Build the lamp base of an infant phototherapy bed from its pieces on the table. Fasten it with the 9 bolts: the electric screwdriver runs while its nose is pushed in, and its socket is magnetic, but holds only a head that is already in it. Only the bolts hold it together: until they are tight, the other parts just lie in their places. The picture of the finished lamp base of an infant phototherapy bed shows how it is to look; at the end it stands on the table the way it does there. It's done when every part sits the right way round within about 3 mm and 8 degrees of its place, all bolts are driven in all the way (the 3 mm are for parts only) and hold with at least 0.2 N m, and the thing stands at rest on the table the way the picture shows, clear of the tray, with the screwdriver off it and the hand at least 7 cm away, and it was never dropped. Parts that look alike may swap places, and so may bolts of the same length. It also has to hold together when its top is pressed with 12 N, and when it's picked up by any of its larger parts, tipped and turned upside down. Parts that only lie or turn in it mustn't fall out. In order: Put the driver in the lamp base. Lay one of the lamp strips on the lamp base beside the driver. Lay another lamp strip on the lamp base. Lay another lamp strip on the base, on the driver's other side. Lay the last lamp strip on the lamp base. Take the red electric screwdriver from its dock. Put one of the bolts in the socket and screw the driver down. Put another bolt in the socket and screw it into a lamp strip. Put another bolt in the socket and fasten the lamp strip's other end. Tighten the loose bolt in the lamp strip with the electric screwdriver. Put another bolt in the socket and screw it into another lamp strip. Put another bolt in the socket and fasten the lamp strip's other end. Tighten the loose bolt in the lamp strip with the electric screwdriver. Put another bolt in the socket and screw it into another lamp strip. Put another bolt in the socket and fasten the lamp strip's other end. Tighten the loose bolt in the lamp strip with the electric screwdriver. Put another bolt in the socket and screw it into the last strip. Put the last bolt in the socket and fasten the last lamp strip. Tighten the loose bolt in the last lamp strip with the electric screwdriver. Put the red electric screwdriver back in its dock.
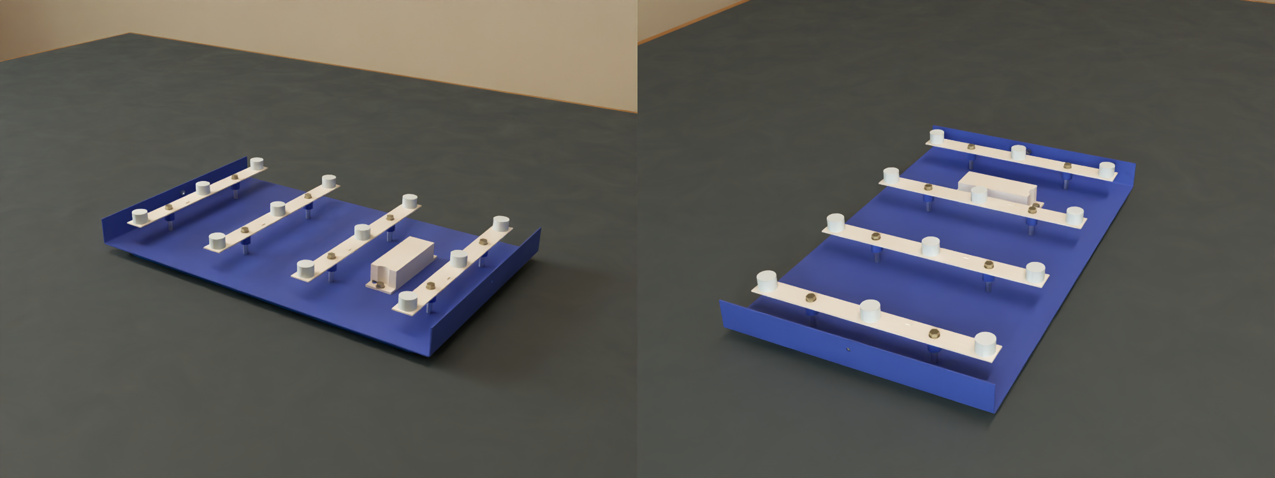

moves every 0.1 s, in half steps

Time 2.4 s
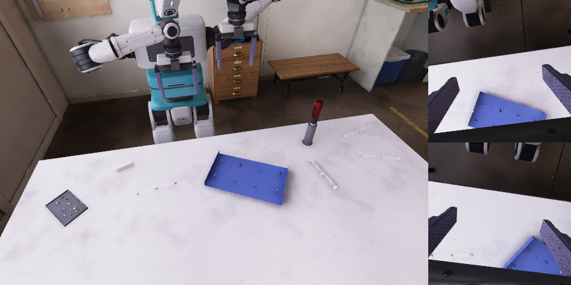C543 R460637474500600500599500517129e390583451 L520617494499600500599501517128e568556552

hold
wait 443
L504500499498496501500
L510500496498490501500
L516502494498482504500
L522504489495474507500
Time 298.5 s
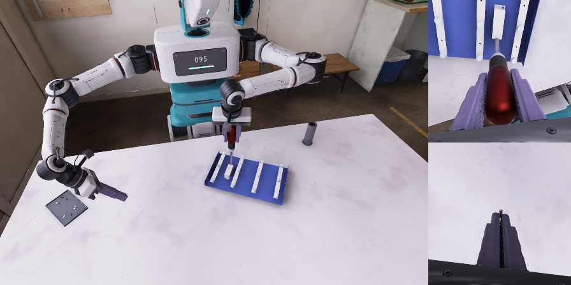C543 R414688380556582516557476422002e361611440 L513661427503596527400501509034e580595440

R604492507517514474500 L500508494
R603492506517516474500
R602492507519514476500e520516483 L502510496
R600492508519512476500
R603492508520512474500 L500508497
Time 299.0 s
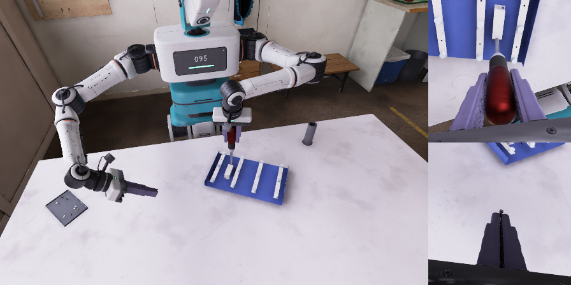C543 R443685383575563521541480411002e366616435 L513662427503596527400500509034e580595440

R601492510521512476500
R601492510521510476500
R600492508521508476500
R599492504521510476500e541534477
R592492502521510479500
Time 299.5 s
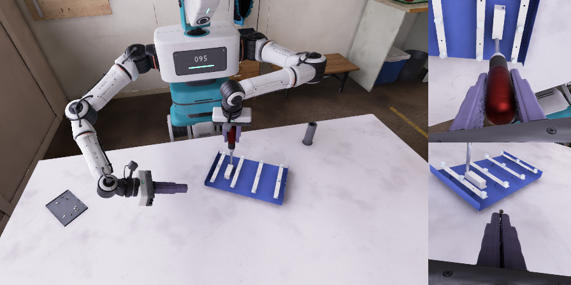C543 R472683386589539524530493405002e376626429 L513662427503596527400500509034e580595440

R582492506520508480500 L500510497
R562494504515506484500
R541496501509504489500
R521498500
R507500499502502499500 L502508496
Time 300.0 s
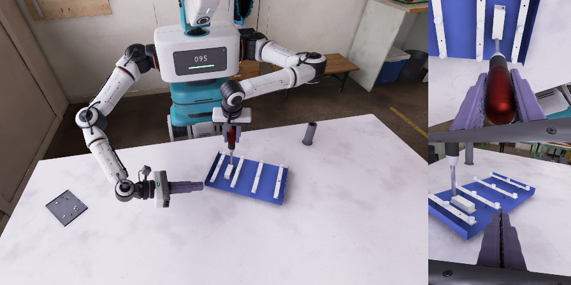C543 R484681387593527524525500403002e383632427 L513662427503596527400500509034e580595440

hold
hold
hold
hold
hold
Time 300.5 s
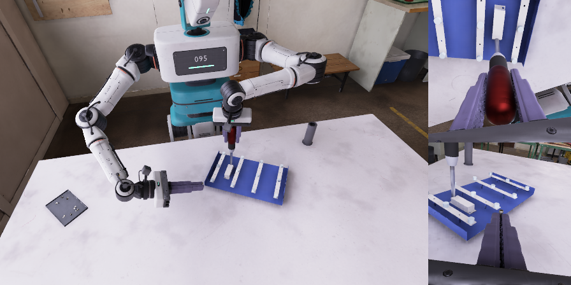C543 R484681387593527524525500403002e383633427 L513662427502596527400500509034e580595440

hold
hold
hold
L500506497
L500504497
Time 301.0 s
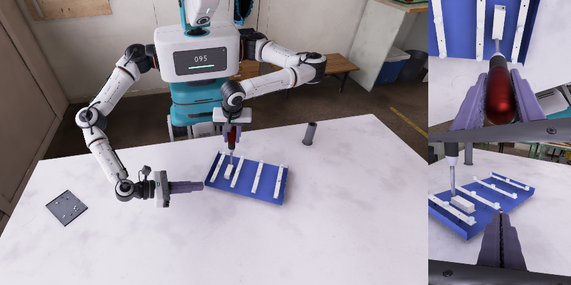C543 R484682387593527524525500403002e383633427 L513662427503596527400500508034e580595440

L500500500
L501498502
L501498502
L500496500
hold
hold
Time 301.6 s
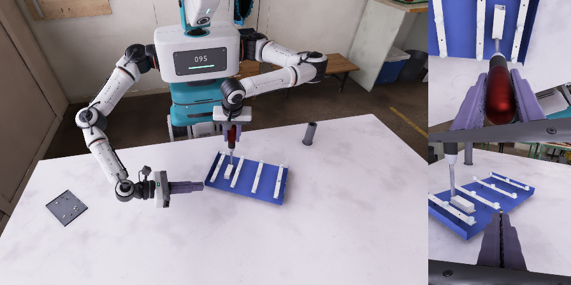C543 R484682387593527524525500403002e383633427 L513661427502597526400500508034e580594441

L500496500
hold
L500496500
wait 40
L500494500
L502490499
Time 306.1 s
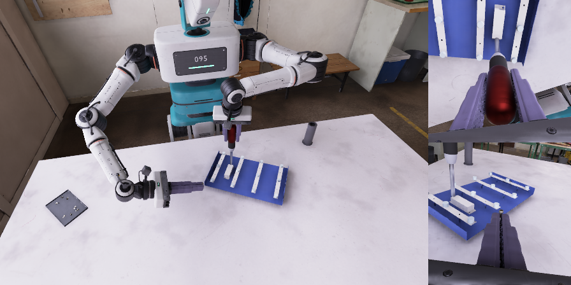C543 R484682387593527524525500403002e383633427 L513661427502597525400500508034e580594441

L502478499
L500466500
L496456495500496500500
L489452491500490500500
L483456480499478498500
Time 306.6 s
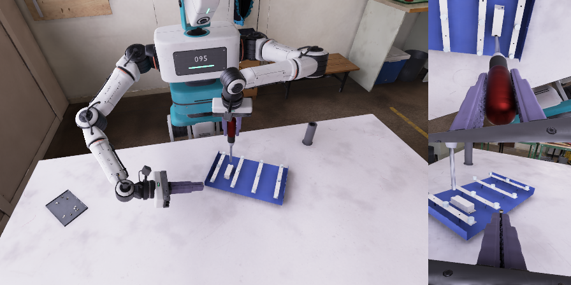C543 R484682387593527524525500403002e383633427 L512651426501597525400500505034e580590441

L477464470496468498500
L469470461496460498500
L463474455494454500500
L464480452494450500500
L465482451496450498500
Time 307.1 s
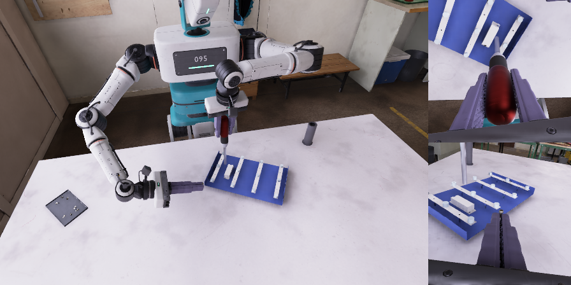C543 R484682387593527524525500403002e383633427 L504644415494598521406501465034e573584439

L464480452497452500500
L462480453496452501500
L464480452497450503500
L465480451500450503500
L464480452500450503500
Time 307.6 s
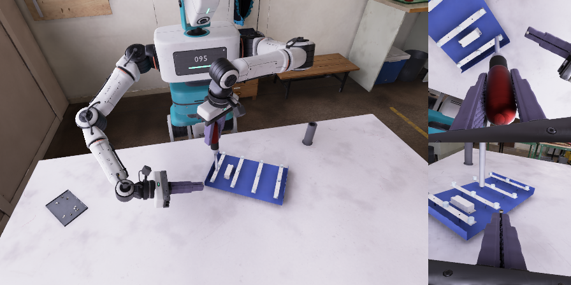C543 R484682387593527524525500403002e383633427 L494639402484598514433500426034e565581436

L462478453500452503500
L463478455501452504500
L465480456501454504500
L470488463501462504500
L475496471501470504500
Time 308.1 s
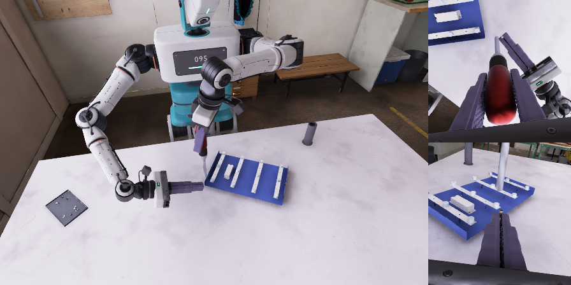C543 R484682387593527524525500403002e383633427 L484634389476597507471500404034e556579434

L484504482501480502500
L491508492500492500500
hold
L500500500500500500500
hold
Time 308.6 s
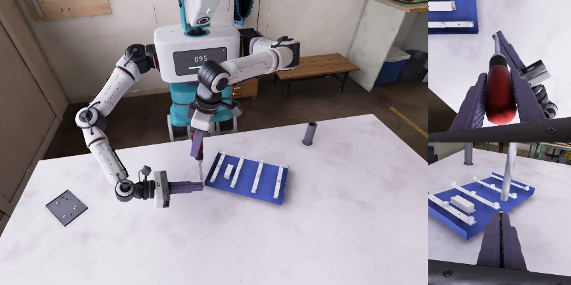C543 R484682387593527524525500403002e383633427 L482635387475597506480501402034e554579434

hold
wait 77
L501502502
L501506502
L501508502
L501510502
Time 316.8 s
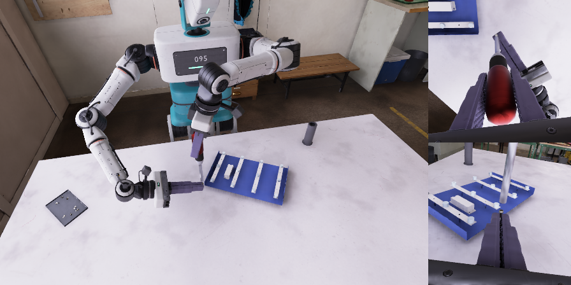C543 R484682387593527524525500403002e383633427 L482637387475597506480501402034e554580433

L500512500
L502512499
R500498500 L500510500
L501506502
L501504502
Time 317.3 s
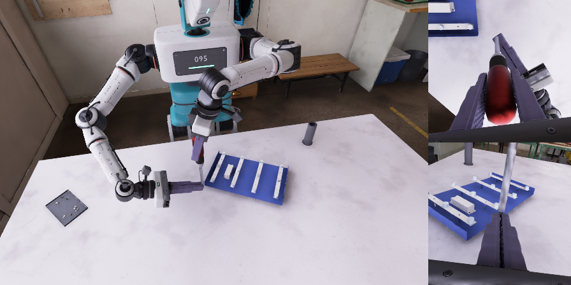C543 R484681387593527524525500403002e383632427 L482640387475597506480501402034e555581433

L500504500
hold
L498502501
hold
hold
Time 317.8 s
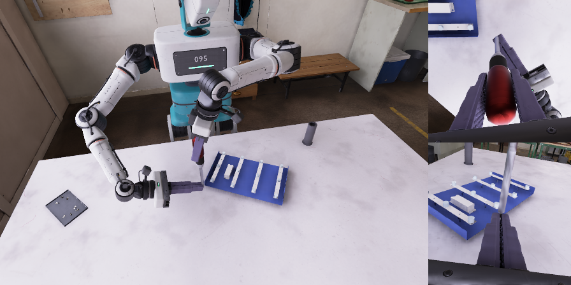C543 R484682387593527524525500403002e383632427 L482641387475597506480501402034e555582433

hold
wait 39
R500500500499500498514
R500500500499500498510
hold
hold
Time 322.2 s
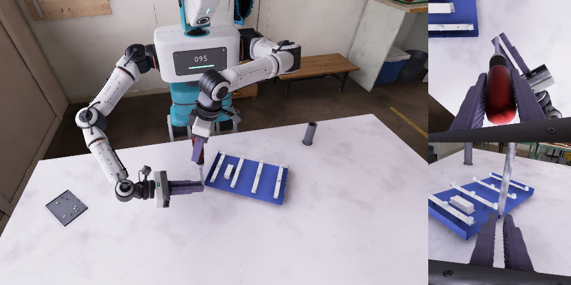C543 R484681386593527524525499403012e383633427 L482641387475597506480501402034e555582433

hold
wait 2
R494500500501500502500 L502496499
R485500498503500503503 L502494499
R469500495507504505500 L501490502
R454502495514508509500 L501490504
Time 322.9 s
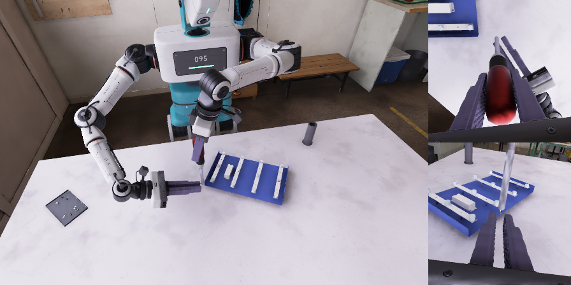C543 R481682386593528523524502403012e381632428 L482640387475597506480501402034e555582433

R441504496523514517500 L505494512500506500500
R431506497528518523495 L510498523500512500500
R428506499534520526500e456454517 L519502537500518500500
R426504501536520529494 L525508547500524500500
R425504499536522529500 L525512553501526502500
